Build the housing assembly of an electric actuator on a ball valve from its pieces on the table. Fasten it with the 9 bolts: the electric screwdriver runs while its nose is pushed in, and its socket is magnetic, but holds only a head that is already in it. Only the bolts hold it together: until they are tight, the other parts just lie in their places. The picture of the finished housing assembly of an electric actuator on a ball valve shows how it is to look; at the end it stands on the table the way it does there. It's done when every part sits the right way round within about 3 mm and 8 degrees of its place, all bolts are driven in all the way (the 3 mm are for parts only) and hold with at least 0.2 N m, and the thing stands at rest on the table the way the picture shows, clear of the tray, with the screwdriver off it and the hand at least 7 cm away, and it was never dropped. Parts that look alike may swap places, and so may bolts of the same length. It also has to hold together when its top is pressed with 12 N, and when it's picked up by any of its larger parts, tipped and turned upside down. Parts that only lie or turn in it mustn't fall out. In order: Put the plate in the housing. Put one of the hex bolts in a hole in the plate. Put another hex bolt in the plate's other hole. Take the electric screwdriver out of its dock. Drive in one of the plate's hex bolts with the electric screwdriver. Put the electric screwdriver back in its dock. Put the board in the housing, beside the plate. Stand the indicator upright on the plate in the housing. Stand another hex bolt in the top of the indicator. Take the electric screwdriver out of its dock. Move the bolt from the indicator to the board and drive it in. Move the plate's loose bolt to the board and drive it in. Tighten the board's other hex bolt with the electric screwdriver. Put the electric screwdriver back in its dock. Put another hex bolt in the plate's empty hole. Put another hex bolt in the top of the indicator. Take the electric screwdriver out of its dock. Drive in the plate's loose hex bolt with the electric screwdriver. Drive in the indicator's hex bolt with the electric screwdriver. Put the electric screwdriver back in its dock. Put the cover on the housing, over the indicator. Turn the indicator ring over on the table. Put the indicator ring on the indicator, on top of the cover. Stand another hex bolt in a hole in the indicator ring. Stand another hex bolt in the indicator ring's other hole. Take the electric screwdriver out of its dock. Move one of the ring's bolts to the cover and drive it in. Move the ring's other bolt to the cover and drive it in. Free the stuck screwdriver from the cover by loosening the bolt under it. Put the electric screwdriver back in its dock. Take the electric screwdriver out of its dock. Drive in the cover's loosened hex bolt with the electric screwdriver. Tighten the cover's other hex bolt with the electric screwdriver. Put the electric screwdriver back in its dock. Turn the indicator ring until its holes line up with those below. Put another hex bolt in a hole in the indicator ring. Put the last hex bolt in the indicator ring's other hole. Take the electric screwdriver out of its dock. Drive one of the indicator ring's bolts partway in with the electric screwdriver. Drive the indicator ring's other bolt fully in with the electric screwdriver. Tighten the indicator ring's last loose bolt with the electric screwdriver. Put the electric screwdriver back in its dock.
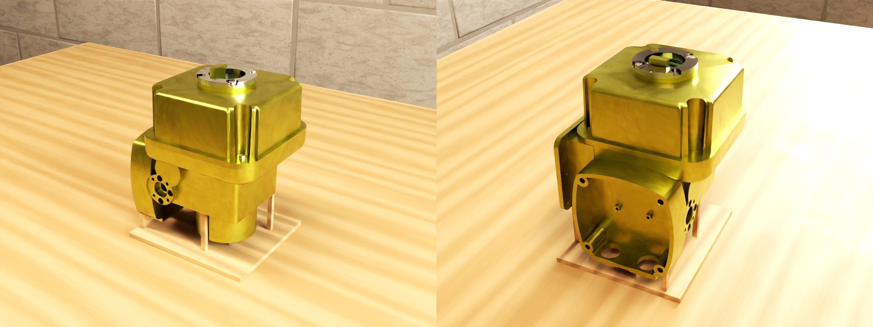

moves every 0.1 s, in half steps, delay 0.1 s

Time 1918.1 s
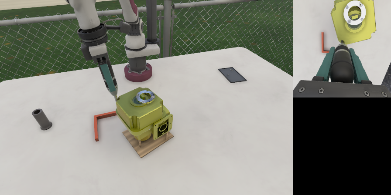C541 R470578355509599504525501403036

hold
hold
hold
hold
hold
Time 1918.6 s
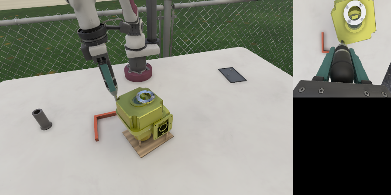C541 R470578355509599504525501403036

hold
hold
hold
hold
hold
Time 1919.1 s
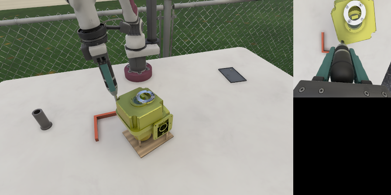C541 R470578355509599504525501403036

hold
hold
hold
hold
R497500499504498503500
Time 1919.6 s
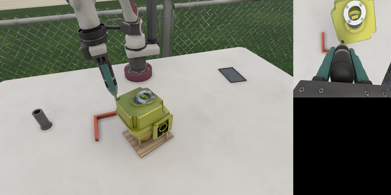C541 R470578355510599503525501403036

R499502498506498503500
R500504500507500505500
R500504500507500505500
R498506501509500504500
hold
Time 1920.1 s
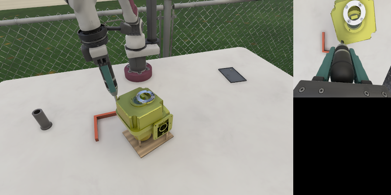C541 R470578354509599507526504403036

hold
hold
hold
hold
hold
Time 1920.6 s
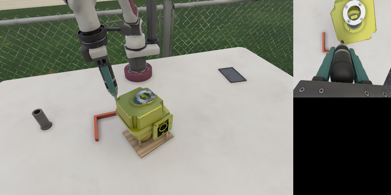C541 R470578354509599507525505403036

hold
hold
hold
hold
hold
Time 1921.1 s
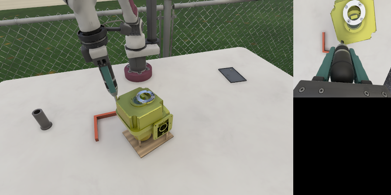C541 R470578354509599507525505403036

hold
hold
R497504504507500505500
R497504504509500504500
R497504504512498505500
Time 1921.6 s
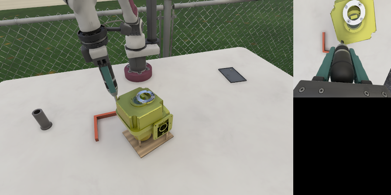C541 R470578354509599508525505403036

hold
hold
hold
hold
hold
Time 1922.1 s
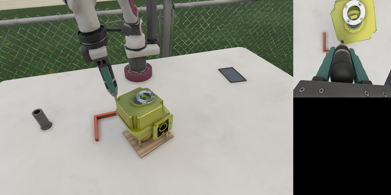C541 R470578354508599508526506404036

hold
hold
hold
hold
hold
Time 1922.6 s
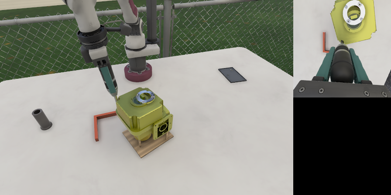C541 R470578354508599509526506404036

hold
hold
hold
hold
R498504505510500506500
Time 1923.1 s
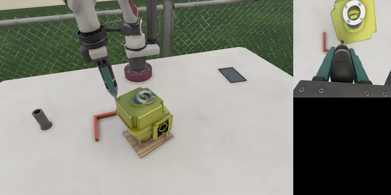C541 R470578354508599509526506404036

R498504505513500507500
R498504505
R499504507515498506500
hold
hold
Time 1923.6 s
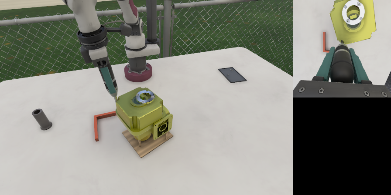C541 R470577353508599509525507403036

hold
hold
hold
R500506509
hold
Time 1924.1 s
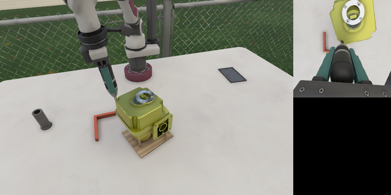C541 R470577353507599509525507403036

hold
hold
hold
hold
hold
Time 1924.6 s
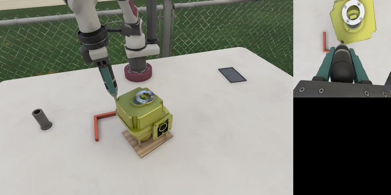C541 R470577353507599509525507403036

hold
hold
R499506510516498505500
hold
R499506510519498506500
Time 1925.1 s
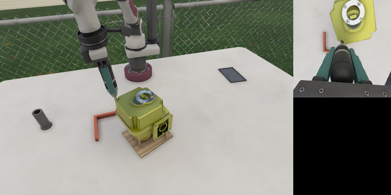C541 R470577353507599510525508403036

hold
hold
hold
hold
hold
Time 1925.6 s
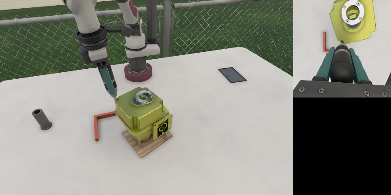C541 R470577352507599511525509403036

hold
hold
hold
hold
hold
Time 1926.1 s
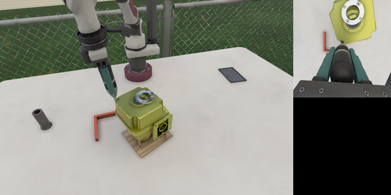C541 R470577352507599511525509404036

hold
hold
R500506513
hold
hold
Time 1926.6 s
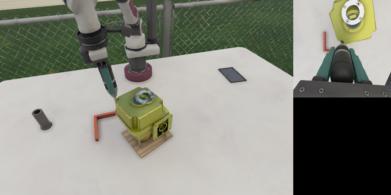C541 R470577352507599511525509404036

hold
hold
hold
hold
hold
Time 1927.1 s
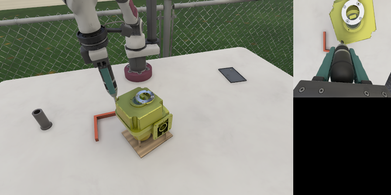C541 R470577352507599511525509404036

hold
hold
hold
hold
hold
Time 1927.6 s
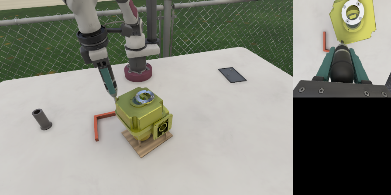C541 R470577352507599511525509404036

hold
hold
hold
hold
hold
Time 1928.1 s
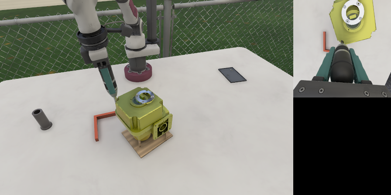C541 R470577352507599511525509404036

hold
hold
hold
hold
hold
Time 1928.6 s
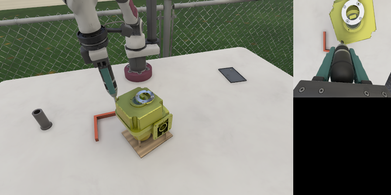C541 R470577352507599511525509404036

hold
hold
hold
hold
hold
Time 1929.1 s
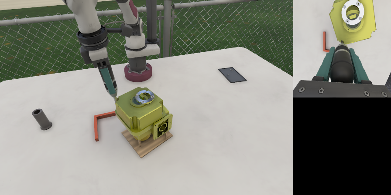C541 R470577352507599511525509404036

hold
hold
hold
hold
hold
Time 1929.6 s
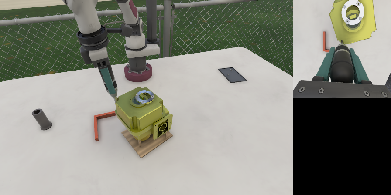C541 R470577352507599511525509404036

hold
hold
hold
hold
hold
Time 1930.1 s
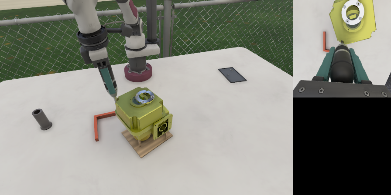C541 R470577352506599511525509404036

hold
hold
hold
hold
R500506516515498503500
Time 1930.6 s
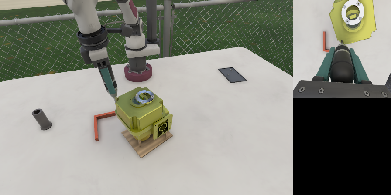C541 R470577352506599511525509404036

R500506516513498502500
R500506516510498501500
R500504513510498501500
R502502512507498501500
R501502511506498499500
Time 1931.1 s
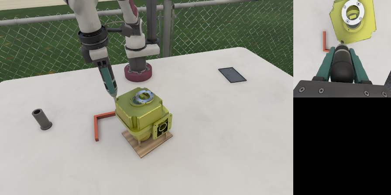C541 R470578353506599509525507403036

R501502511506500499500
R500502509506500499500
hold
hold
hold
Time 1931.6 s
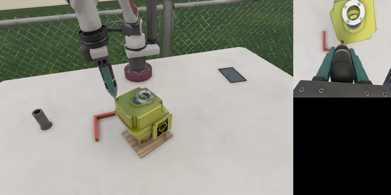C541 R470578353506600508526506403036

hold
hold
hold
hold
hold
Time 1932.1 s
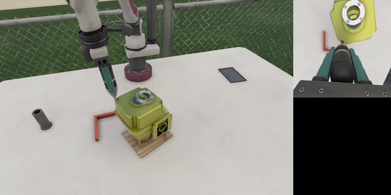C541 R470578353506600508526506403036

hold
hold
hold
hold
R500502509506500499500
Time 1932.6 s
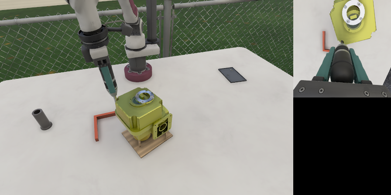C541 R470578353506600508526506403036

R500502509504500498500
R500500509501500497500
R500500509499500498500
R501500506498500496500
hold
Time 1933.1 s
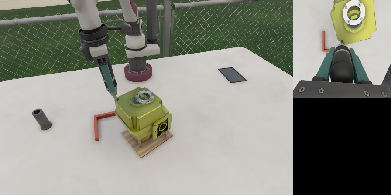C541 R470578354507600504526502403036

hold
hold
hold
hold
hold
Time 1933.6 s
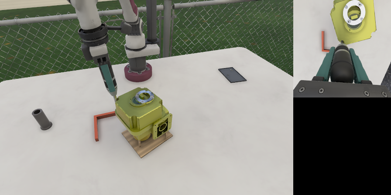C541 R470578354507600504526502403036

hold
hold
hold
hold
hold
